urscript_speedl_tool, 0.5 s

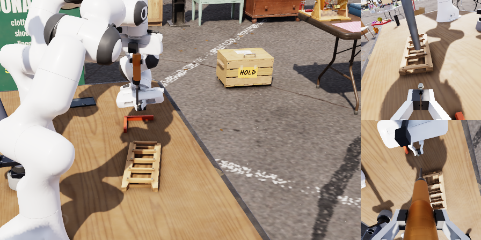R -155 596 1772, 0 100 1, 97 1 -24, 34. L -153 823 1829, 2 23 -97, -98 18 2, 2. Camera 940, 1 43 90, 100 -2 0

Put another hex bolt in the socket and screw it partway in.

speedl(in_tool([0.000, 0.000, 0.000, 0.00, 0.00, 0.00]), a=5) # right
rq_move(255) # right
speedl(in_tool([0.024, 0.004, 0.083, 0.01, 0.17, -0.33]), a=5) # left
rq_move(255) # left
